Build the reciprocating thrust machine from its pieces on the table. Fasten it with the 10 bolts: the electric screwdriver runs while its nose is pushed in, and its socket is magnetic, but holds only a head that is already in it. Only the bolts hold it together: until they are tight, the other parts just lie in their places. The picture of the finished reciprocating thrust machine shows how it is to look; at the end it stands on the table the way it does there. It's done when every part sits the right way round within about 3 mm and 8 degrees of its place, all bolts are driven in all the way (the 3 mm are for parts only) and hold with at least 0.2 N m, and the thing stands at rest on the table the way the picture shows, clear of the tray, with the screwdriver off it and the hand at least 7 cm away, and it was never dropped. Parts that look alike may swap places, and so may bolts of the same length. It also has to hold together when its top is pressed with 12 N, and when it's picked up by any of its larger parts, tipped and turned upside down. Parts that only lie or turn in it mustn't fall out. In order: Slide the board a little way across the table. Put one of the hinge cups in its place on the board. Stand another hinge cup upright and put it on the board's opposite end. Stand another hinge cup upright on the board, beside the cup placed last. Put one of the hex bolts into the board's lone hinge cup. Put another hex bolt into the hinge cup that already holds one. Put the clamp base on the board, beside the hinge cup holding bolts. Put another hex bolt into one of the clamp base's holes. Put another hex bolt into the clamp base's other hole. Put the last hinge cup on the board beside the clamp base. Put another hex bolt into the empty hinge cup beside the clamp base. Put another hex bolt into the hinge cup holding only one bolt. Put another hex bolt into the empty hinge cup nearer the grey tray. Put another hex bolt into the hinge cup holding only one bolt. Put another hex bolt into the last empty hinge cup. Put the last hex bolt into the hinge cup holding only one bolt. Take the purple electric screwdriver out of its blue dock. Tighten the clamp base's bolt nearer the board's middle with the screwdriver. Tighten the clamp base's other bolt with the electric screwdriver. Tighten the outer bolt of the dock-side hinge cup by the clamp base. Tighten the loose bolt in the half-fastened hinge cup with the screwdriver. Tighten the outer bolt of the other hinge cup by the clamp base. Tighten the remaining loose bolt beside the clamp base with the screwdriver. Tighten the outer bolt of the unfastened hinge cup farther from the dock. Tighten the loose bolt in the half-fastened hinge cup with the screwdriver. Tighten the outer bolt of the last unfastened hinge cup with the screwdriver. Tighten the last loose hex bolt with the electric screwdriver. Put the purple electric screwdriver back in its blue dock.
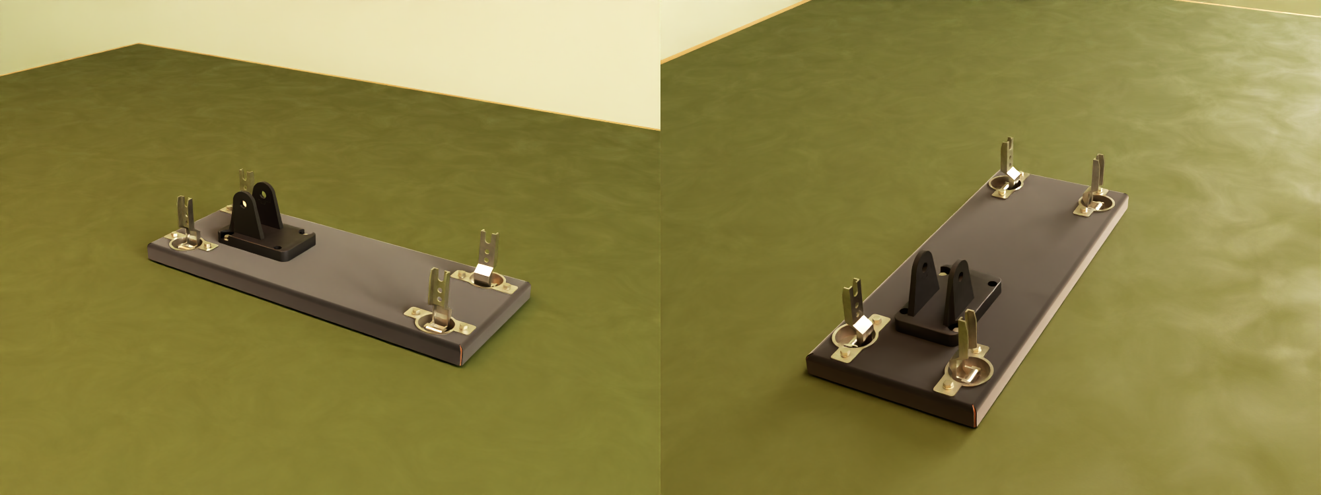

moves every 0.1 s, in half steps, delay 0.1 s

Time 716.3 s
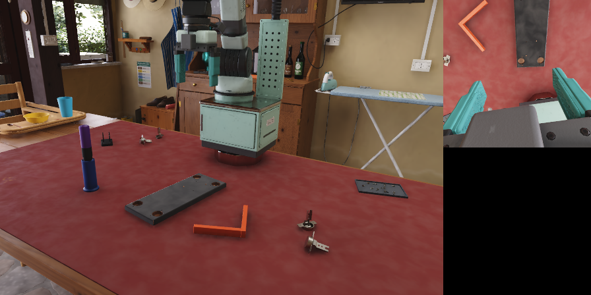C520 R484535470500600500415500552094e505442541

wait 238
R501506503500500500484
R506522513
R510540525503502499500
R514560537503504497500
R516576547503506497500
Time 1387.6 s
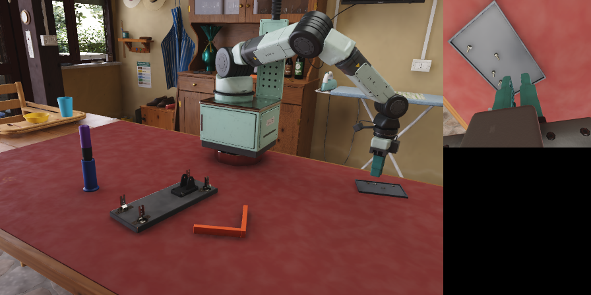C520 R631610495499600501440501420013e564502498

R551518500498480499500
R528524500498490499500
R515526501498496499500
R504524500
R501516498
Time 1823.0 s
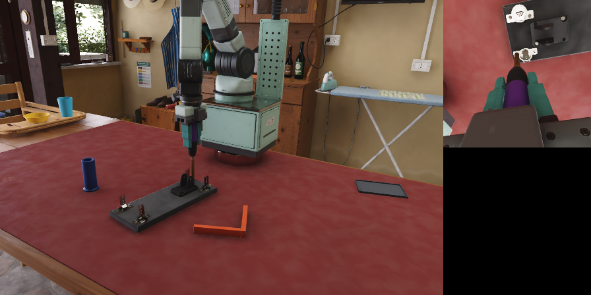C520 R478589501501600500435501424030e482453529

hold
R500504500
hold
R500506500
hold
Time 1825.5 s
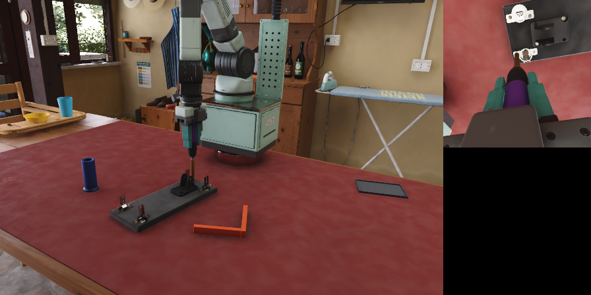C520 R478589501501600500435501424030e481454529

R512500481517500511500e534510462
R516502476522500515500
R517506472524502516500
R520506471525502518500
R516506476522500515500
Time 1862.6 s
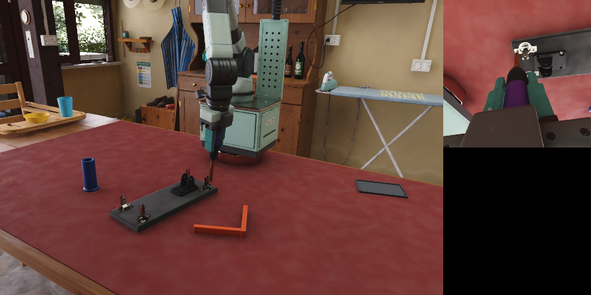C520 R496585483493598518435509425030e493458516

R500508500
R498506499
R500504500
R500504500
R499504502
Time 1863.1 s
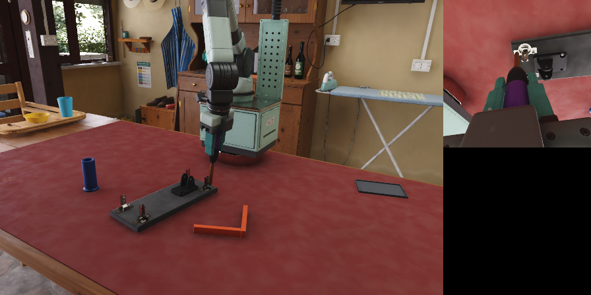C520 R496587483492598520435510425030e493460513

R500504500
hold
R501502498
R501500496
R501500496
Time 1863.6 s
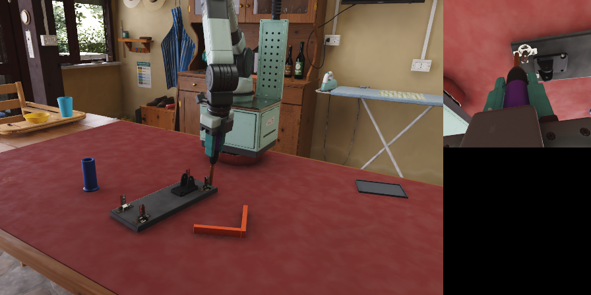C520 R496588483492598520435510425030e492461513

R501500496
R501500498
R500500500
R499500502
R499500504
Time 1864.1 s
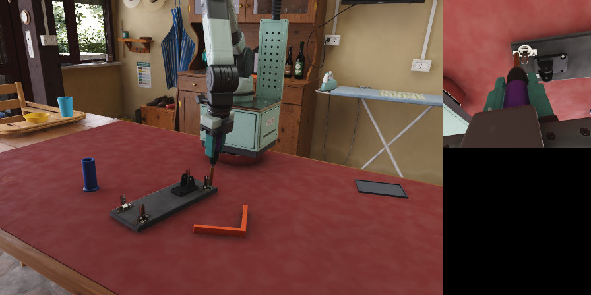C520 R496588482492598520435510425030e493461512

R497500507496500499500
R495500509496500499500
R495500509494500498500
R494498510494500498500
R496498511494500498500
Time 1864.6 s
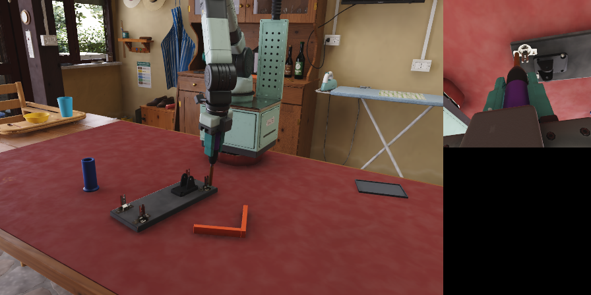C520 R495588484494598516435508425030e492460514

R496498511494500498500
R494498510494500498500
R496498509494500498500
R496498509494500498500
R496498509494500498500
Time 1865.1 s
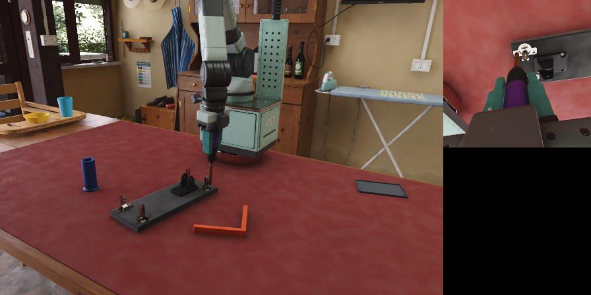C520 R494588486497600509435505424030e490457518

R496498509493500497500
R496498509493500497500
R496500509493500497500
R498500506494500498500
R499500504496500499500
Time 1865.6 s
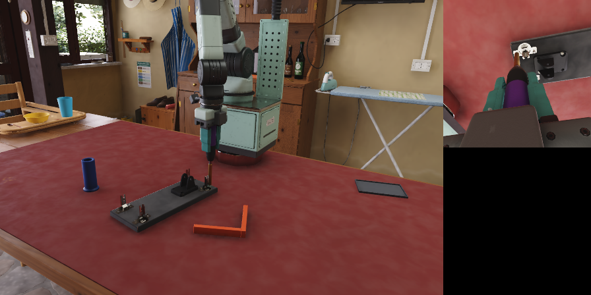C520 R493588489500600502435501424030e489455522

hold
hold
hold
hold
hold
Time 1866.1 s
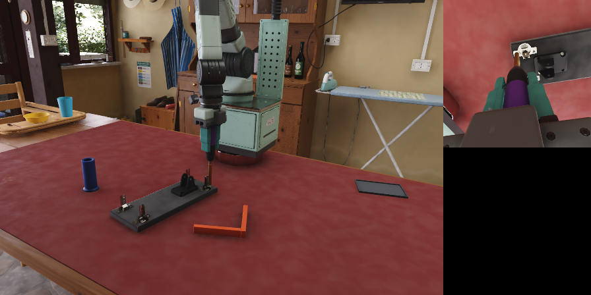C520 R493588489500600500435500424030e489455523

hold
hold
hold
hold
hold
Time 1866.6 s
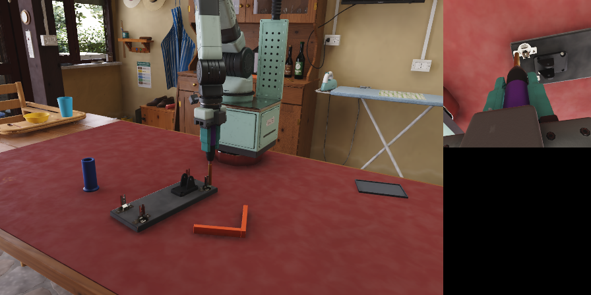C520 R493588489500600500435500424030e489455523

hold
hold
hold
hold
hold
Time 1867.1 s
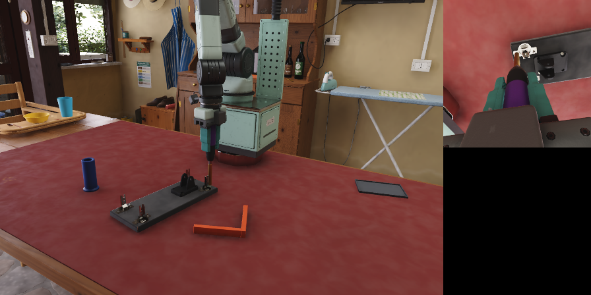C520 R493588489500600500435500424030e489455523

hold
hold
hold
hold
hold
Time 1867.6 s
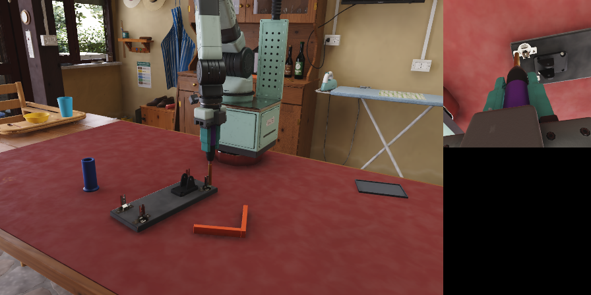C520 R493588489500600500435500424030e489455523

hold
hold
hold
hold
hold
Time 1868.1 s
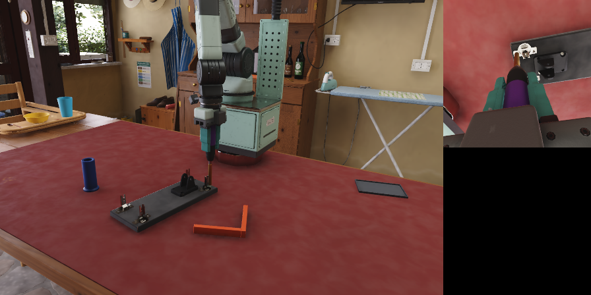C520 R493588489500600500435500424030e489455523

hold
R500500500
R500504500
R500506500
hold
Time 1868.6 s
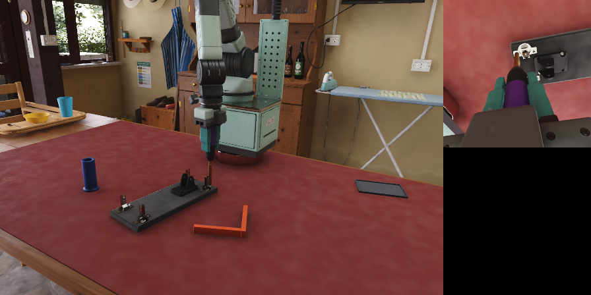C520 R493588489500600500435500424030e489455522

hold
R500504500
hold
R500506500
hold
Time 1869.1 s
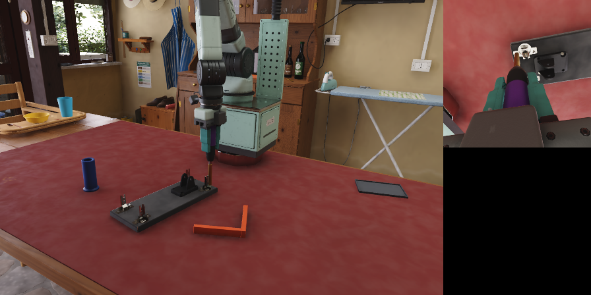C520 R493588489500600500435500424030e489455522

hold
hold
hold
hold
R500506500
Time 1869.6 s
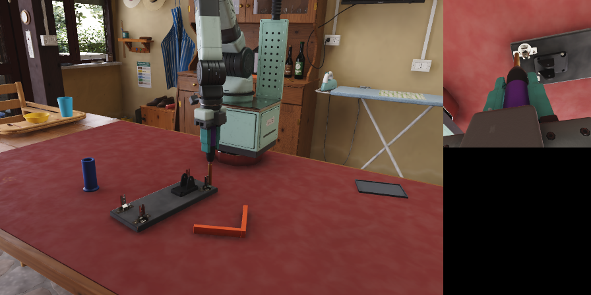C520 R493588489500600500435500424030e489455522

hold
hold
hold
hold
hold
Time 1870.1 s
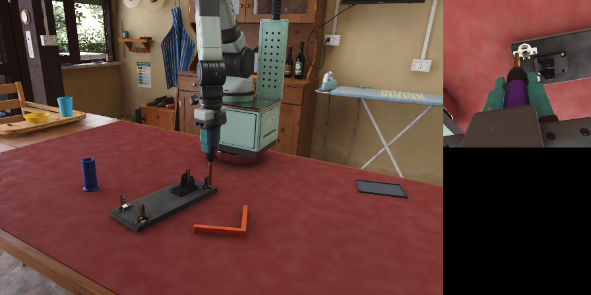C520 R493589489500600500435500424030e489455522

hold
R500506500
hold
hold
hold
